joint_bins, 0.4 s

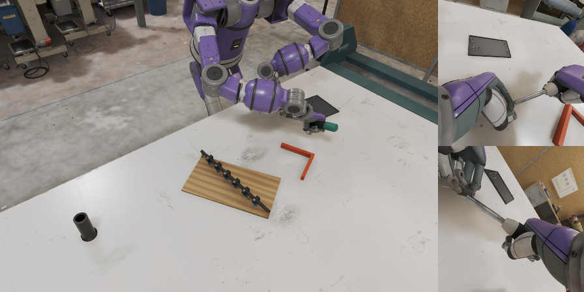R joints 95 27 -77 77 88 -49 -63, 597 -4 792, 34 3 -94, -10 100 -1, 0, tips 35 64 103, 20 37 68, 5 36 68, -9 34 62. L joints 113 9 -120 117 40 -95 -132, 451 -15 791, 67 -41 -62, -11 -88 46, 0, tips 19 -41 106, 19 -54 107, 7 -44 64, -10 -43 57. Torso joints 371. Base. Camera 1149 -800 1596, -61 39 -69, 53 85 1

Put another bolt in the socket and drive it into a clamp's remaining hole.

128 128 128 128 128 128 128 0 128 128 128 128 128 128 129 128 128 128 128 128 129 130 128 128 128 132 126 0 128 128 128 128 128 128 128 128 128 128 128 128 128 128 128 128
